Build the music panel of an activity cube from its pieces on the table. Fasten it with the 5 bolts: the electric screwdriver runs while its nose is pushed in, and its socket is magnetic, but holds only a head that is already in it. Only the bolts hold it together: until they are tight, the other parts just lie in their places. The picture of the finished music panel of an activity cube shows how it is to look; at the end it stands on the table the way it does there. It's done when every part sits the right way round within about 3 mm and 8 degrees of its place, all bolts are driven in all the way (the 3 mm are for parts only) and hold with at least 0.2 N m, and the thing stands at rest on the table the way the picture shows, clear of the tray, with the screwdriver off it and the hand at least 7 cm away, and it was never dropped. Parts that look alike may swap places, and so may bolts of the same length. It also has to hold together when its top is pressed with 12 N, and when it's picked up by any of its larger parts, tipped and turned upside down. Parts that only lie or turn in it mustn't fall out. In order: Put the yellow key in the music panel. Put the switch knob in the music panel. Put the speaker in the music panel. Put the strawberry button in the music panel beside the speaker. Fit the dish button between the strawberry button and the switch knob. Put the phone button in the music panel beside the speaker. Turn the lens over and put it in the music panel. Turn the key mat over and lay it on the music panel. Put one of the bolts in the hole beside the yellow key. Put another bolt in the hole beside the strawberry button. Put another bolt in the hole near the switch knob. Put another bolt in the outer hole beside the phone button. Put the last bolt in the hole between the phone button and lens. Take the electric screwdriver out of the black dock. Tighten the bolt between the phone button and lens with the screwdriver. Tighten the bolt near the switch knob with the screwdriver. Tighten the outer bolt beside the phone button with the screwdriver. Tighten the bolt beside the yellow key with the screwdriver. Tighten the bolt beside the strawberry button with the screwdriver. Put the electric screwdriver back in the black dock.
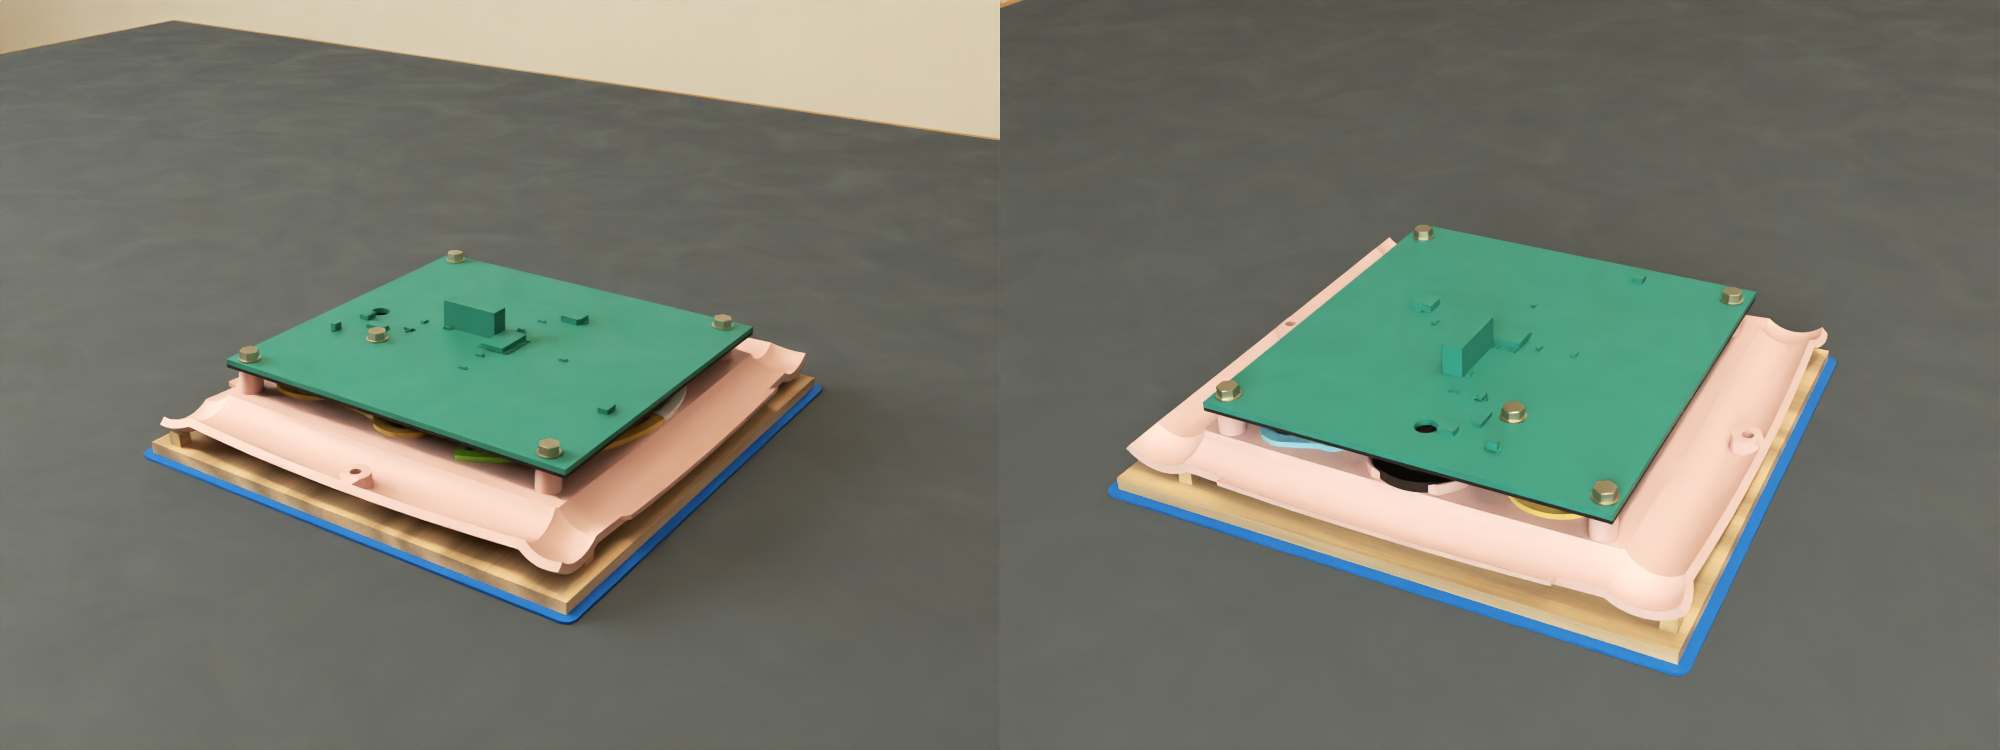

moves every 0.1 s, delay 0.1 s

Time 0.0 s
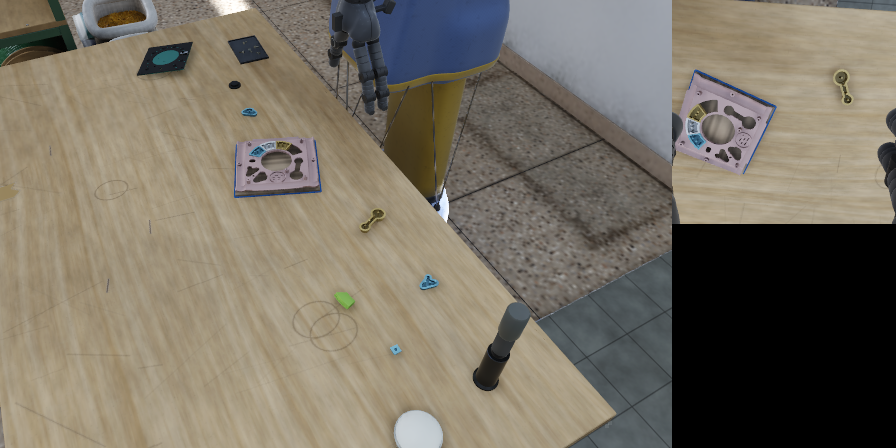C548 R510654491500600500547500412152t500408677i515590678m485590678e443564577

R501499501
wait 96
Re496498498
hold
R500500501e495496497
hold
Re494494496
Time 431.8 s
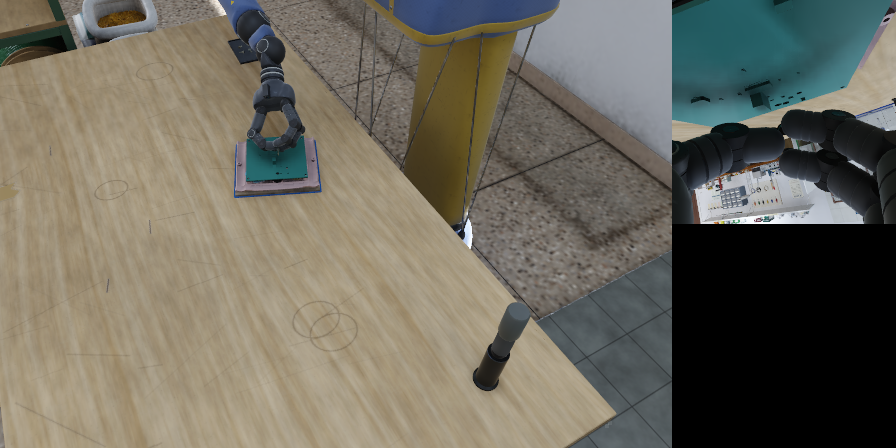C548 R464713504509553416594468490000t500489659i515508660m485508659e397640667

R503498503510498502500
R504498503510497502500
R504497503510497501500
R504497503511497501500
R505497502511497502500e488471469
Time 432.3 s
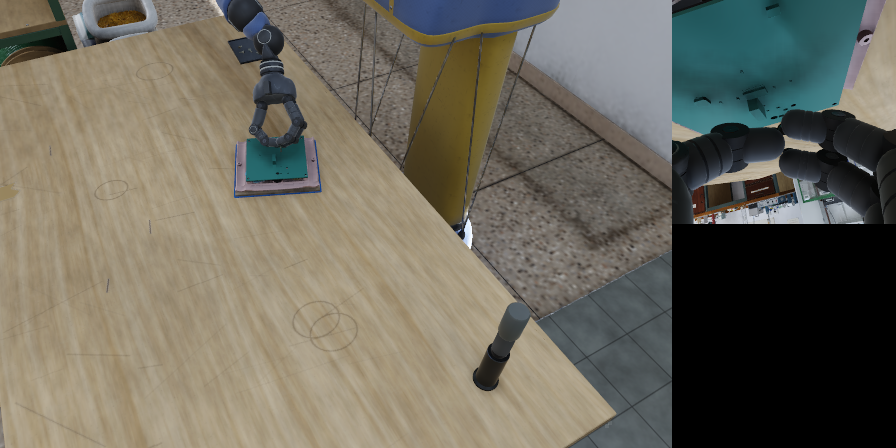C548 R466713507512567426596472490000t500489659i515508660m485508659e391629657

R505498502510498502500
R505498502510498502500
R505498502510497502500
R505498502510497502500e493473464
R505498503511498502500
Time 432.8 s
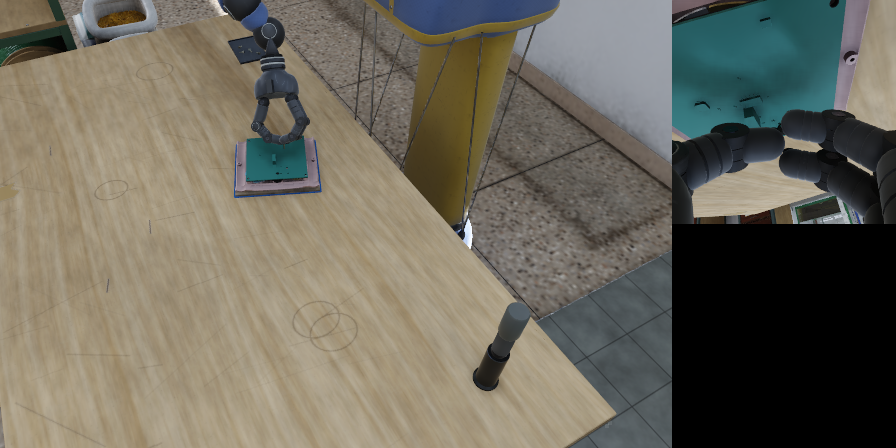C548 R468712509512579440597477490000t500489659i515507660m485508659e386617641

R505498503511497502500
R506497503510496503500
R506499504510496503500
R507499505510495503500
R507500506510494503500
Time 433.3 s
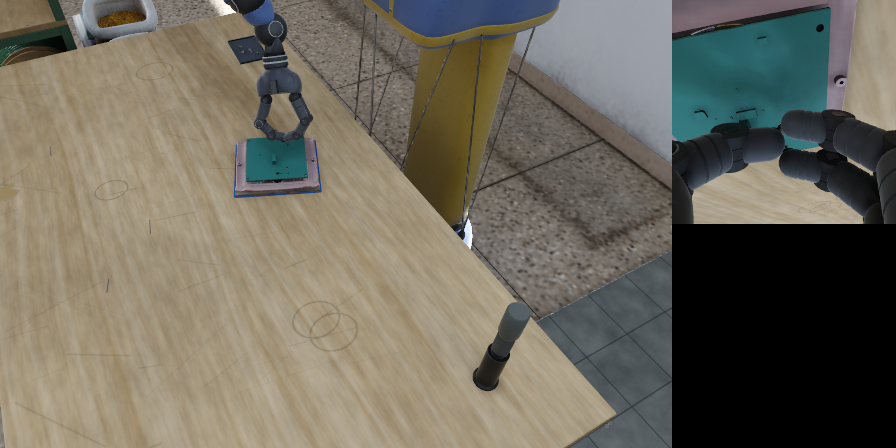C548 R469712511512588454598483492000t500489659i515507660m485508659e384604622

R507500506510494503500
R508500506510495503500
R508499506510495503500
R508500507510494503500
R508501507509494504500
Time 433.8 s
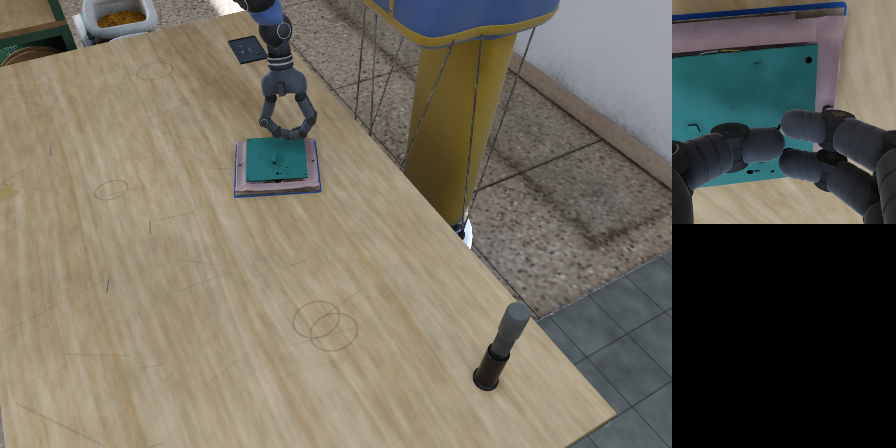C548 R473713516510596473599489500000t500489659i515507660m485508659e386595606

R508501506509494504500e510485467
R509501507509494504500
R509500507509494505500
R508501507509495505500
R507502506509495504500
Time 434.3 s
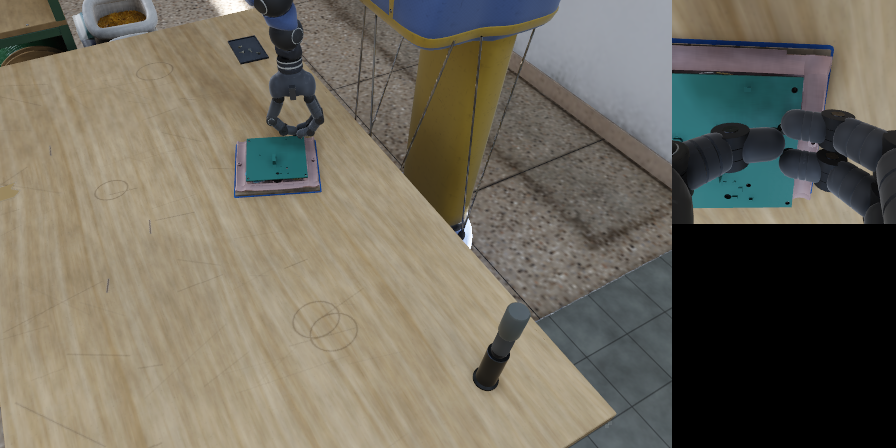C548 R476714520505599490599496510000t500489659i515507660m485508659e392588588

R506501504507496503500
R504500502504498503500
R503500501
hold
hold
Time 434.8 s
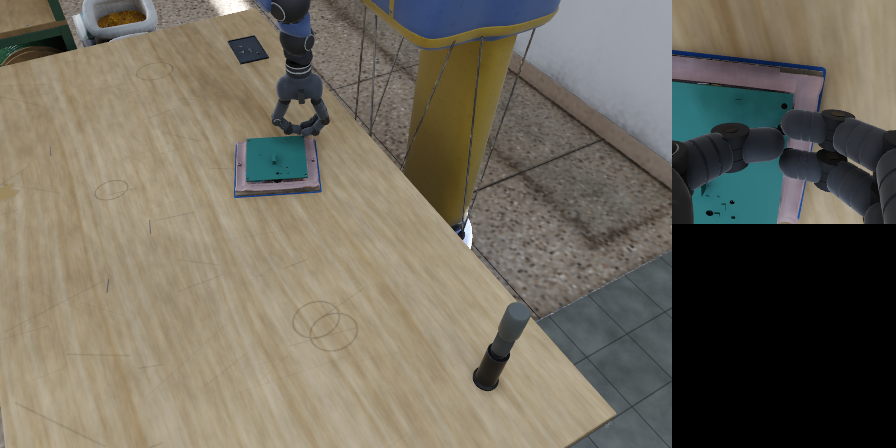C548 R478715523500600500599500515000t500489659i515507660m485508659e397585577

hold
hold
hold
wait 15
R501501501
R500505505
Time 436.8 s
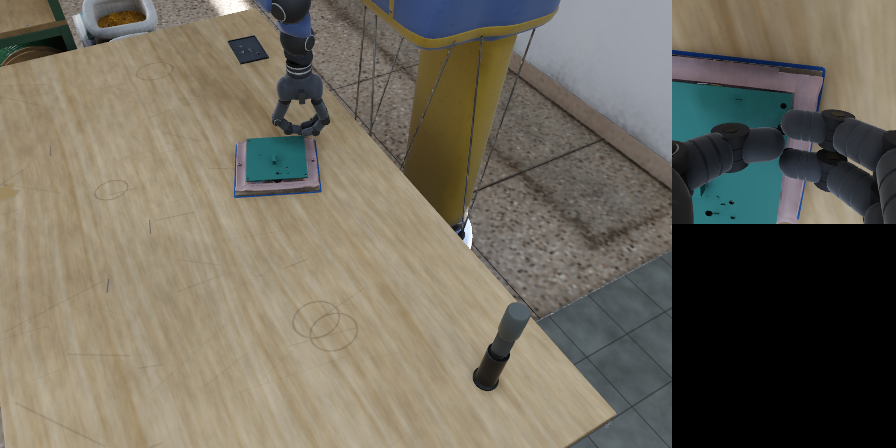C548 R478715523500600500599500515000t500489659i515507660m485508659e397586576

R500508507
R500507504
R500504501
hold
R501500500
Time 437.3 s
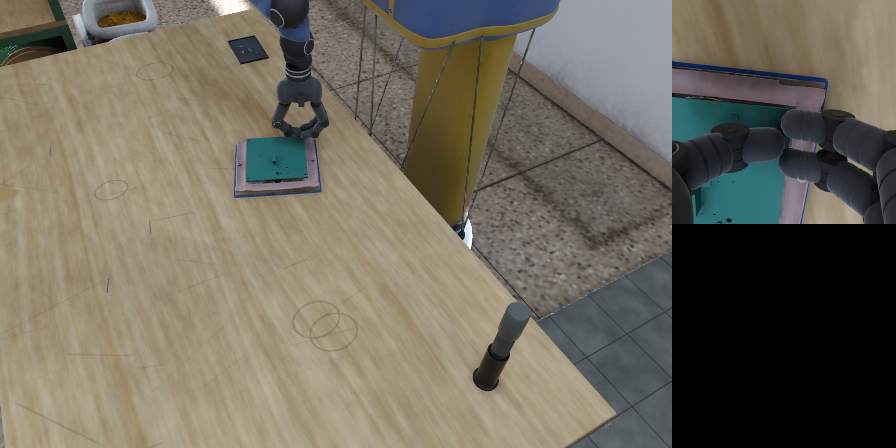C548 R478718525500600500599500515000t500489658i515507660m485508659e396588578

hold
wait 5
R501500500
R501501499
hold
hold
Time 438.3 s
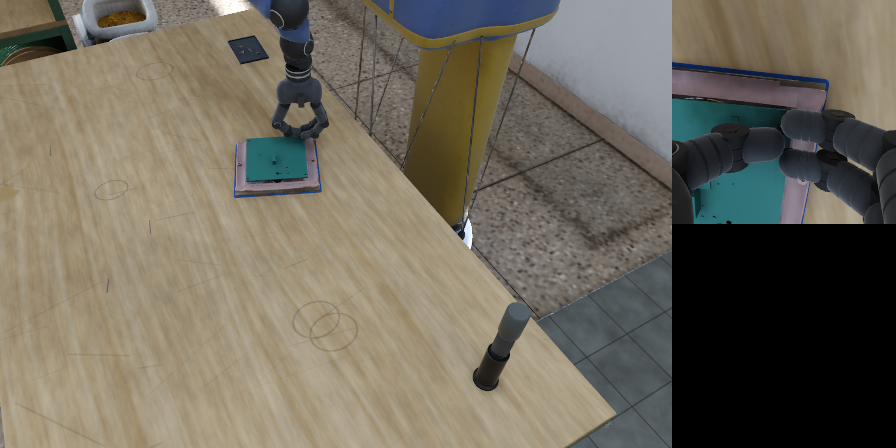C548 R478719525500600500599500515000t500489659i515507660m485508659e396589578

hold
R502500500
R502501500
R501499500
R501499500
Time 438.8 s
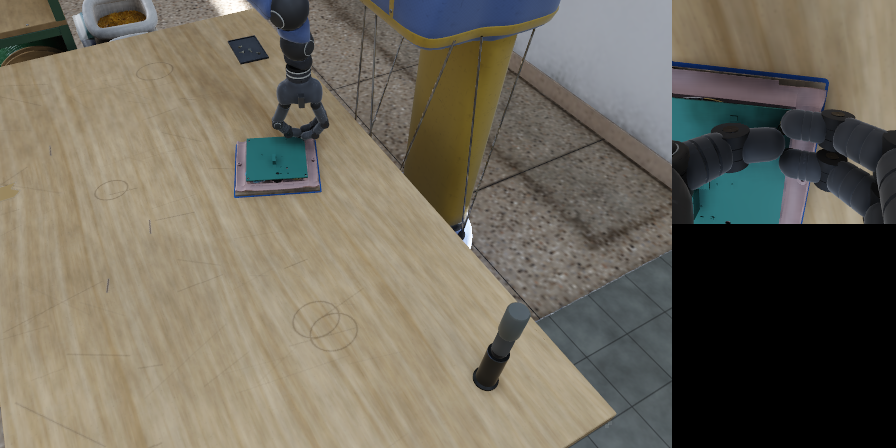C548 R478719525500600500599500515000t500489658i515507660m485508659e396589578

hold
hold
hold
hold
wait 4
R502499500
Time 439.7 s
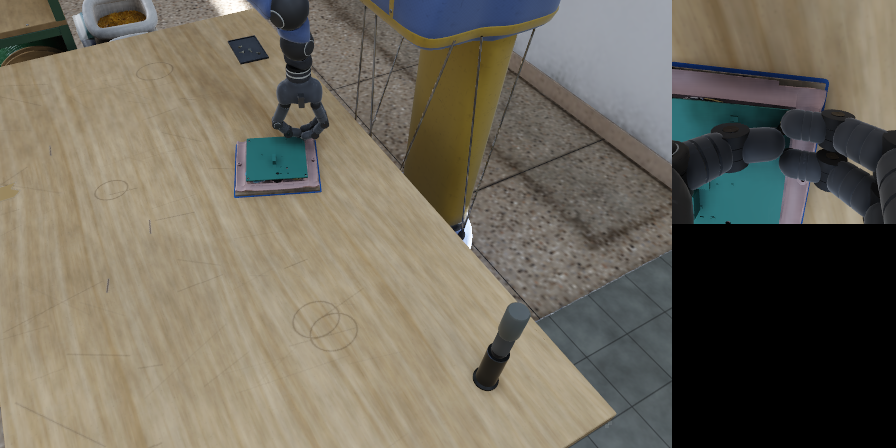C548 R478719525500600500599500515000t500489658i515507660m485508659e396589578

R502498500
hold
R501499499
R501500499
hold
